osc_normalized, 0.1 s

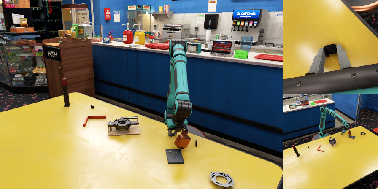R 553 149 775, -33 -31 -89, -69 73 0, 28. Base. Camera 1694 491 1424, -85 -41 -33, -43 90 0

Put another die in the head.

[0.001, 0.000, 0.009, 0.000, 0.000, 0.000, 0.99, 0.000, 0.000, 0.000]
